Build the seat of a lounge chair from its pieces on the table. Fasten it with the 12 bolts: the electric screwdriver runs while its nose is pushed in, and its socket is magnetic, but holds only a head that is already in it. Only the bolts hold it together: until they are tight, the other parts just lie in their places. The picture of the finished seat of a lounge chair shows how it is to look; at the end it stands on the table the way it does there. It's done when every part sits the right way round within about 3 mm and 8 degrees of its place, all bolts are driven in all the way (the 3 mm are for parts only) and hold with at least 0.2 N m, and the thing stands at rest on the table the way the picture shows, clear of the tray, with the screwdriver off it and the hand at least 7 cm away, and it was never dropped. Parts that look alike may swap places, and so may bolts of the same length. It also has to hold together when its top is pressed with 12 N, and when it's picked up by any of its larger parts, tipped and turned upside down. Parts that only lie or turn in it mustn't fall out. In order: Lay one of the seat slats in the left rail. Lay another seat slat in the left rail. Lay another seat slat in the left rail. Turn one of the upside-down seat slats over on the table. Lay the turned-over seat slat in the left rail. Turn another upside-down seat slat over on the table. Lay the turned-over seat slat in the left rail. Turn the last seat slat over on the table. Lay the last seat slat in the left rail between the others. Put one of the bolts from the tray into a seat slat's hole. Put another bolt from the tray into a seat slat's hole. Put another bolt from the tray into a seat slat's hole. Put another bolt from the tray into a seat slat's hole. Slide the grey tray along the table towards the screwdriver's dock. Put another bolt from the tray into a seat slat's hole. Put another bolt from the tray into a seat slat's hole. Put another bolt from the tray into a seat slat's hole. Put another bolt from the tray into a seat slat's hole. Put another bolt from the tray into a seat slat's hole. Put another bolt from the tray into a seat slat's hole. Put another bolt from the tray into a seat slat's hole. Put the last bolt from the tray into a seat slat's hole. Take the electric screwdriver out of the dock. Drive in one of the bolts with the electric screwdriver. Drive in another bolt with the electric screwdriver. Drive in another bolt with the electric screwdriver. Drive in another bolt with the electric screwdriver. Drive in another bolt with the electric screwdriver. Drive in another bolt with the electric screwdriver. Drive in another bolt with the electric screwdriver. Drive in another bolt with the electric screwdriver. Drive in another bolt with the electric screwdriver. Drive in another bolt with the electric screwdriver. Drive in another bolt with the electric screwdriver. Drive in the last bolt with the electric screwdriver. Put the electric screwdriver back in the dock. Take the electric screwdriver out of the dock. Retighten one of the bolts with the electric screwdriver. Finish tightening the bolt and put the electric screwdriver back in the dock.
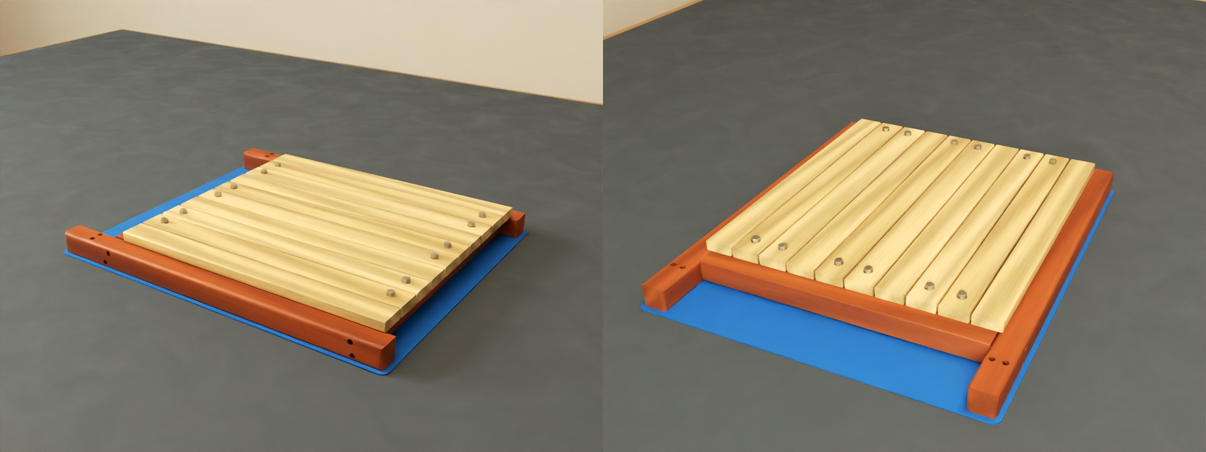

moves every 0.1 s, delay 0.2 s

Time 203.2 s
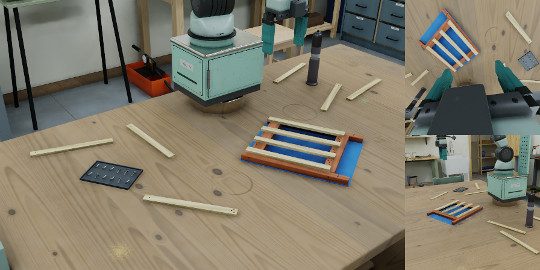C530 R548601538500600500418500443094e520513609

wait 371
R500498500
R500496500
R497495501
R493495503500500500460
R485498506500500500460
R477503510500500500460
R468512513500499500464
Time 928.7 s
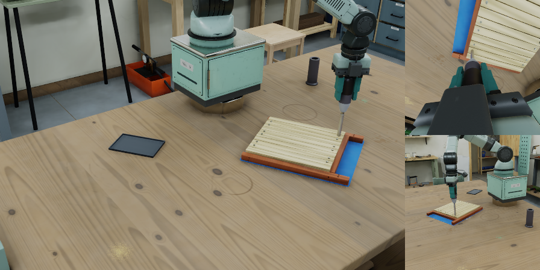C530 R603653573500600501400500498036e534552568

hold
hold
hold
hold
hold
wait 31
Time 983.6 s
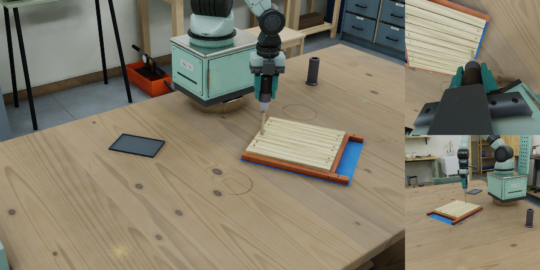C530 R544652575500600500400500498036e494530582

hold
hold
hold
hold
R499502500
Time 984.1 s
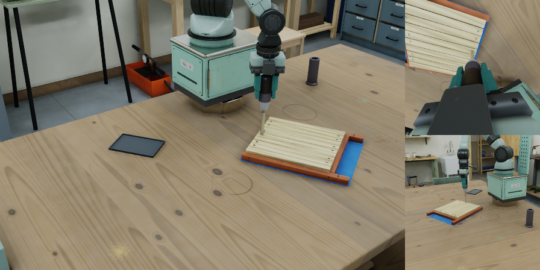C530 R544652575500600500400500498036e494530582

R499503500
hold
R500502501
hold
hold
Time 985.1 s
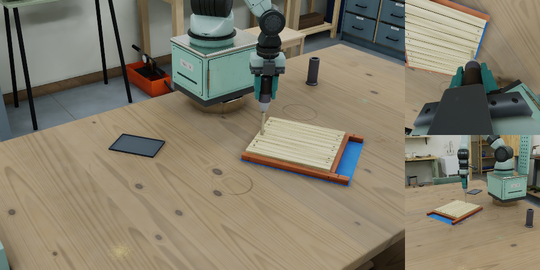C530 R544653575500600500400500498036e494530581

hold
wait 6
Re506498501
hold
hold
hold
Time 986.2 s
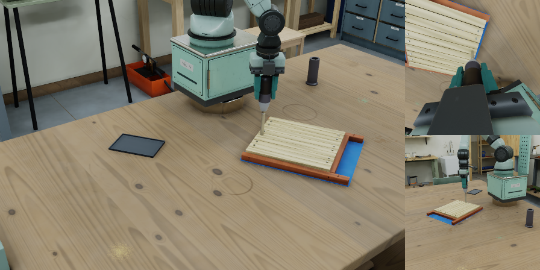C530 R544653575500600500400500498036e495529582

hold
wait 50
R500501500
R500499500
R502495499
R505489498
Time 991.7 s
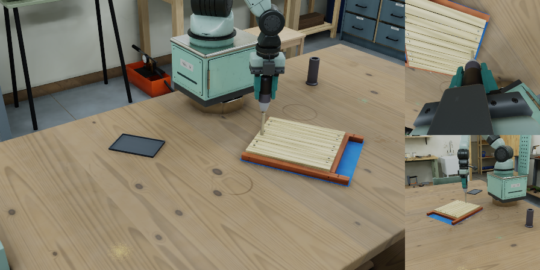C530 R544652575500600500400500498036e495529582

R512483495
R520478491
R531478485
R540481481
R547487478
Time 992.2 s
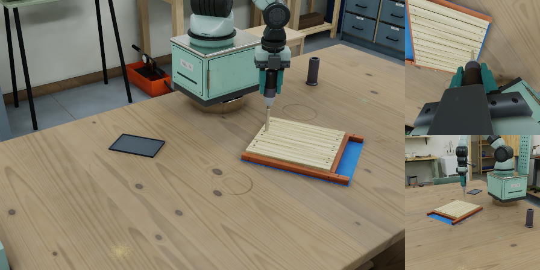C530 R550645572500600500400500498036e496528583

R551493477
R553498476
R552502477
R547507479
R541512482
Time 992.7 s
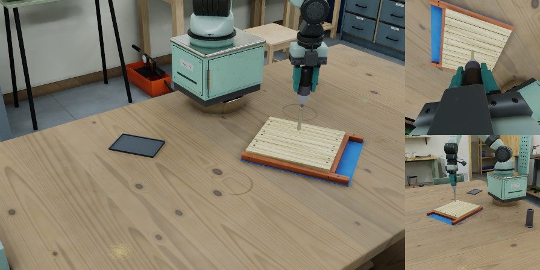C530 R572641561500600500400500498036e507535575

R534516486
R524516490
R514513494
R506508497
R502504499
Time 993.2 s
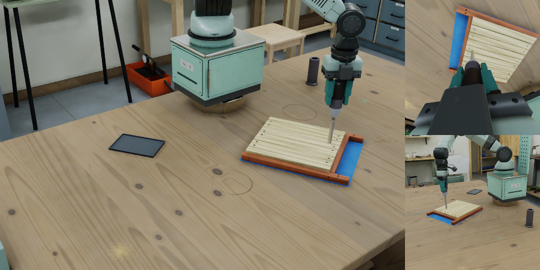C530 R592647553500600500400500498036e522548567

R500501499
hold
hold
hold
hold
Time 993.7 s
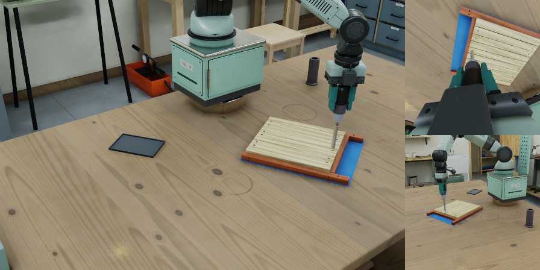C530 R593650552500600500400500498036e524550566

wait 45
R500502501
R500506501
R500506500
R500504500
R500504500
hold
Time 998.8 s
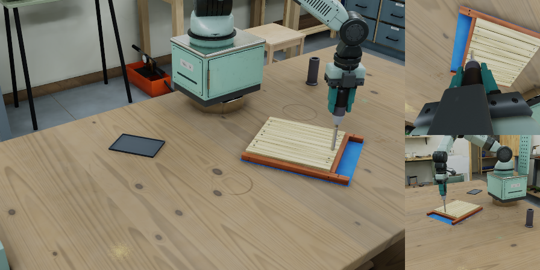C530 R593651552500600500400500498036e524551565

hold
R500504501
hold
R500502500
hold
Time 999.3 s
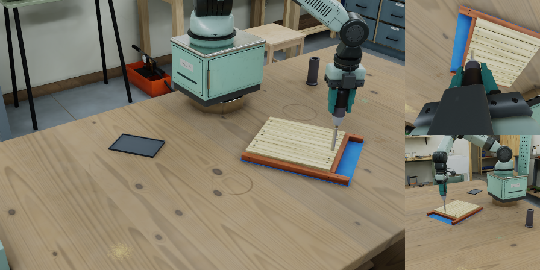C530 R593652552500600500400500498036e525552565

R499502500
hold
R500503500
R500503500
hold
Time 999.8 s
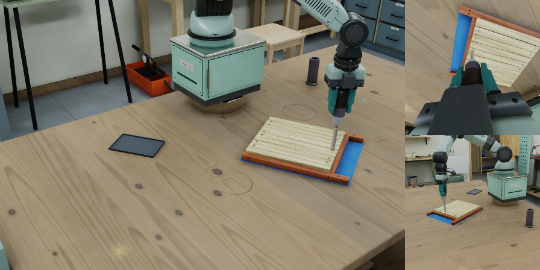C530 R593652552500600500400500498036e525552565

hold
hold
hold
hold
Re496506496
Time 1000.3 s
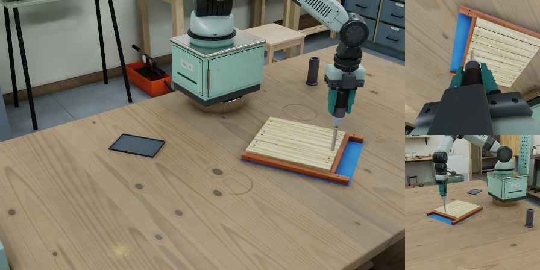C530 R593652552500600500400500498036e525552565

hold
hold
hold
hold
hold
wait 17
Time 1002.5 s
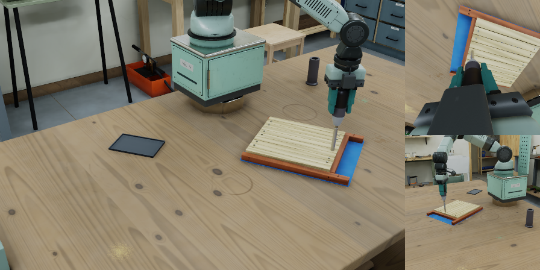C530 R593652552500600500400500498036e524553564

hold
hold
hold
hold
hold
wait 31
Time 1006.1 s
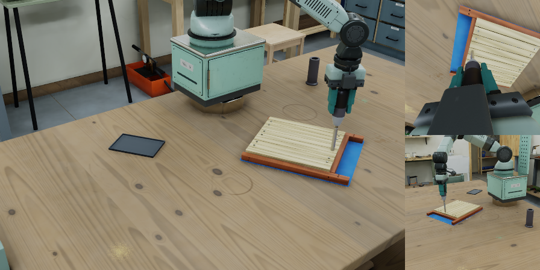C530 R593652552500600500400500498036e524553564

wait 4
R499500500
R499498501
R500494503
R500489507501501500500
R500481516501502500500
R500477524500503500500
R500477536500504500500
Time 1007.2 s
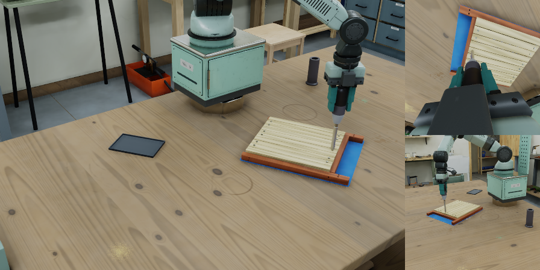C530 R593650553500600500400500498036e523551565

R501479545501505500500
R502481550500505500500
R503482553500505500500
R504484556500505500500
R504485557501505500500
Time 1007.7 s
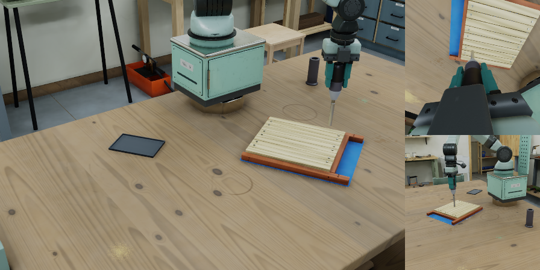C530 R594640572501600500400501506036e524539574

R505486558501505500500
R505487556501506500500
R505488555500506500500
R506487557500505500500
R506488556500505500500
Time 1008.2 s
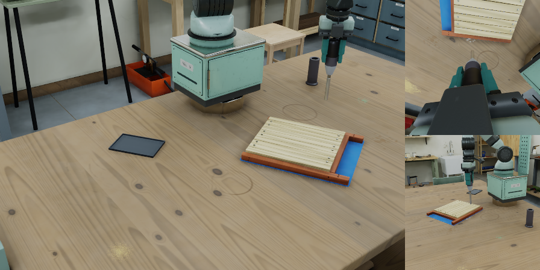C530 R597632604501600500401501517036e532527589

R505489556501505500500
R505490556501505500500
R506490556500505500500
R507491557500505500500
R507492558500505500500
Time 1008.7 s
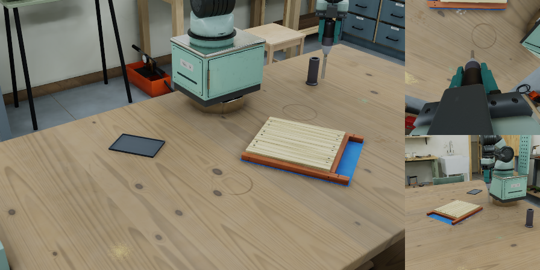C530 R600627633500600500403500525036e541522603

R506493558501505500500
R505494556501505500500
R505495555500505500500
R505496554500505500500
R504499552500505500500
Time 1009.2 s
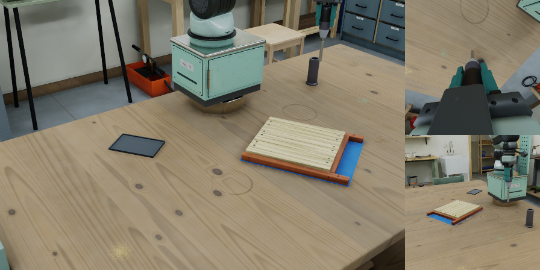C530 R603624659500600500406500533036e551522614

R503503546501505500500
R502509536
R502515526500502499500
R501522516e514509516
R500526508
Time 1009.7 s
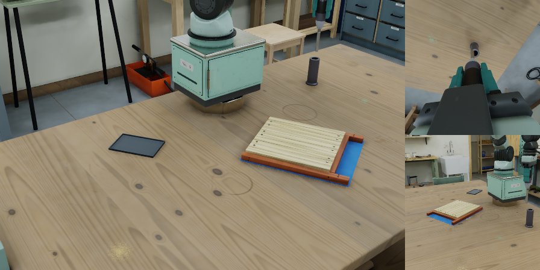C530 R606625684500600500409500541036e562526628

R500532503
R500534501
R500534500
R500533501
R500531500
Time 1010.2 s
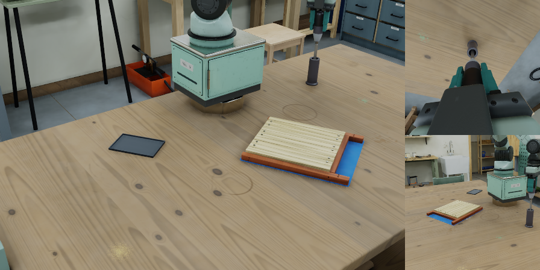C530 R606640688500600500409501542036e571532633

R500527500
R500518500
R500511500
hold
hold
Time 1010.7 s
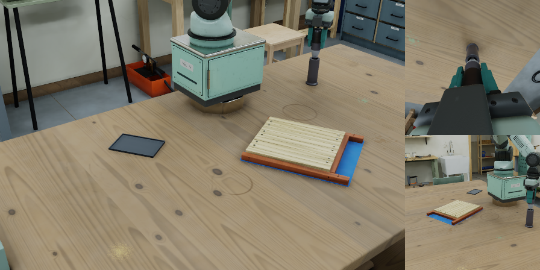C530 R606655689501600500409501542036e578540637

hold
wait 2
R500500500
R500502500
R500504500
R500504500
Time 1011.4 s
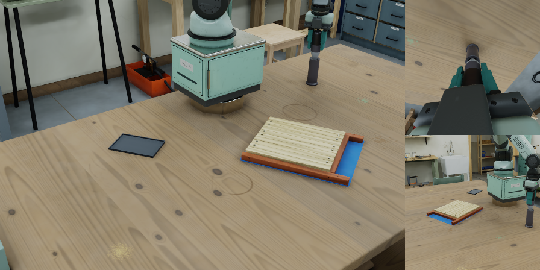C530 R606656688501600500409501542036e578541637

R500503500
R500502500
hold
hold
hold
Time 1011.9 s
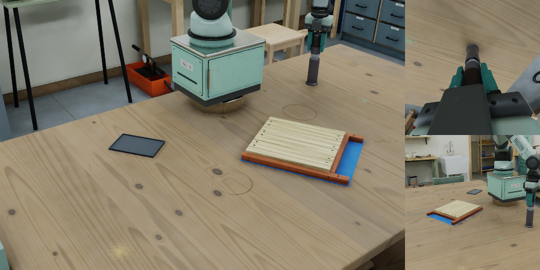C530 R606658689501600500409501542036e579541638

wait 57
R500501499500500501522
hold
hold
hold
hold
hold
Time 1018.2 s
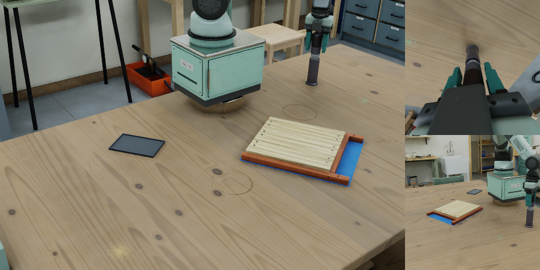C530 R606658688500600500409500542058e579542637

R500499501
R500494501
R500487500
R500476500
R499468500
R499463500
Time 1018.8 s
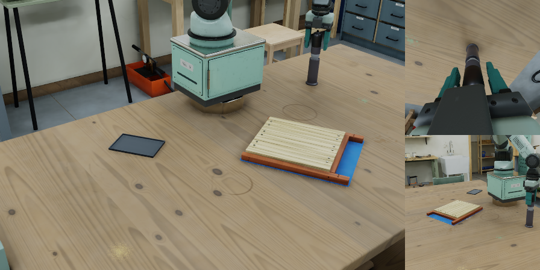C530 R606653689500600500409500542058e577539636

R500462500
R500462500e481481496
R500466499
R500474500
R501484500
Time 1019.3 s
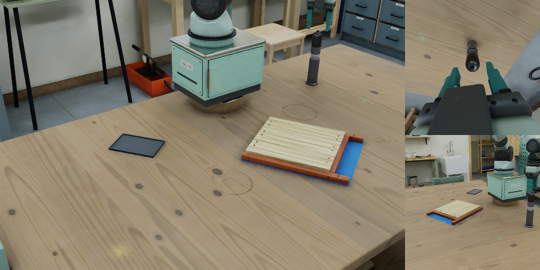C530 R606635689500600500409500542058e570531633

R500493501
hold
hold
hold
hold
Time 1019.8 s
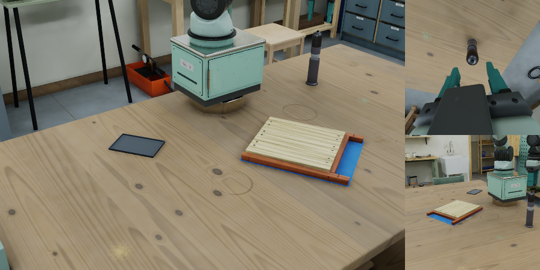C530 R606629689500600500409500542058e566528632

hold
hold
hold
hold
hold
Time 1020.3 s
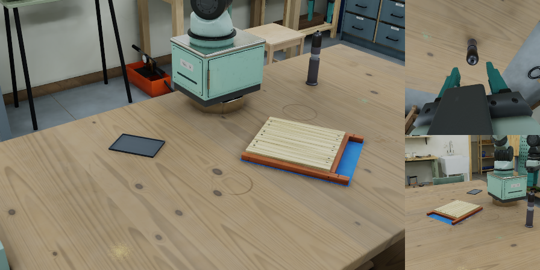C530 R606629689500600500409500542058e566528632

hold
hold
hold
hold
hold
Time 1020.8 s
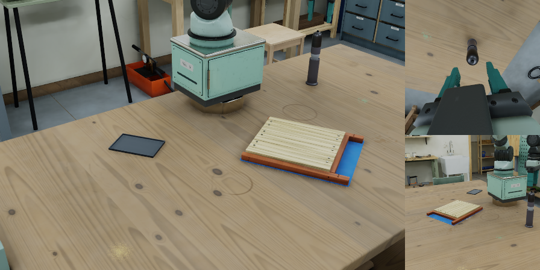C530 R606629689500600500409500542058e566528632

done
